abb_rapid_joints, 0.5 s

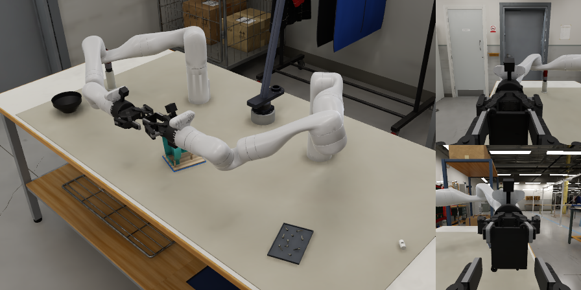R joints -39 94 -79 93 -14 36 111, 560 -38 220, 1 100 3, 100 -1 0, 61. L joints -35 82 -70 94 -35 39 124, 562 20 249, 0 -100 0, -100 0 0, 46. Camera 1416 1238 1095, -57 -61 -54, -71 70 -4
T_ROB_R: MoveAbsJ [-38.7,93.7,-78.7,93.2,-13.6,36.3,110.9], vmax, fine, tool0;
T_ROB_R: g_MoveTo 60.7;
T_ROB_L: MoveAbsJ [-34.8,81.6,-69.8,93.7,-35.0,38.8,123.6], vmax, fine, tool0;
T_ROB_L: g_MoveTo 46.1;

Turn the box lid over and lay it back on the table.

T_ROB_R: MoveAbsJ [-37.0,94.8,-79.4,93.5,-13.8,33.9,111.6], vmax, fine, tool0;
T_ROB_L: g_MoveTo 35.7;
